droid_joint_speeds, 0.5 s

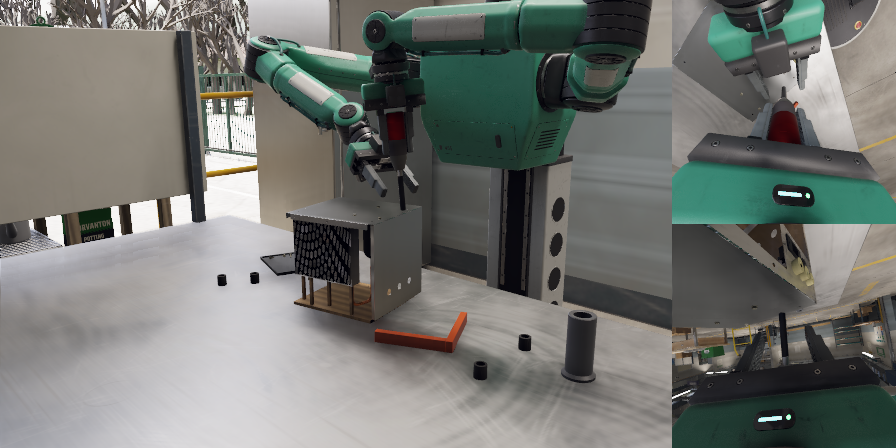R joints 102 28 -117 120 -143 15 -121, 498 86 228, 22 82 -53, -97 26 0, 60. L joints 104 31 -92 108 -75 96 128, 508 96 307, -5 7 -100, -77 63 8, 34. Torso joints 617. Camera 1343 864 438, -64 -73 -24, -75 67 -3

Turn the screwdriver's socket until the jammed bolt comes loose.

[0.00, 0.00, 0.00, 0.00, 0.00, 0.00, 0.00, 0.45, 0.00, 0.00, 0.00, 0.00, 0.00, 0.00, 0.00, 1.00, 0.000]
